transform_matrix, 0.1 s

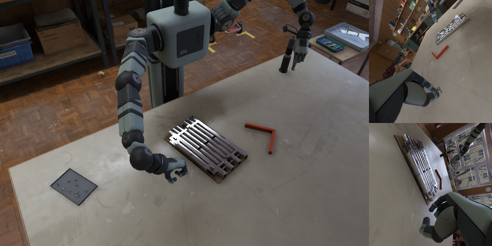R 614 -364 88, 31 12 -94, -18 98 6, 8, tips 14 25 91, 15 54 92, 6 36 63, -9 34 55. L 404 415 159, 4 -5 -100, -70 71 -6, 0, tips 14 -35 104, 14 -44 104, 6 -38 53, -8 -36 47. Base. Camera 1097 -664 939, -59 39 -71, 54 84 1
right matrix: -0.932 -0.179 0.315 0.614 -0.148 0.982 0.119 -0.364 -0.330 0.064 -0.942 0.088; gripper: 0.008; thumb: 0.014 0.025 0.091; index: 0.015 0.054 0.092; middle: 0.006 0.036 0.063; ring: -0.009 0.034 0.055
left matrix: -0.708 -0.705 0.045 0.404 -0.706 0.707 -0.047 0.415 0.001 -0.065 -0.998 0.159; gripper: 0.000; thumb: 0.014 -0.035 0.104; index: 0.014 -0.044 0.104; middle: 0.006 -0.038 0.053; ring: -0.008 -0.036 0.047
base: 0.000 0.000 0.000

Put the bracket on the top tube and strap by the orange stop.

right matrix: -0.932 -0.179 0.315 0.613 -0.148 0.982 0.120 -0.364 -0.331 0.065 -0.941 0.088; thumb: 0.014 0.024 0.091; middle: 0.006 0.036 0.062
left matrix: -0.707 -0.705 0.045 0.403 -0.707 0.706 -0.046 0.415 0.000 -0.064 -0.998 0.160; thumb: 0.016 -0.046 0.099; index: 0.016 -0.034 0.100; middle: 0.006 -0.038 0.052
base: 0.000 -0.056 -0.002
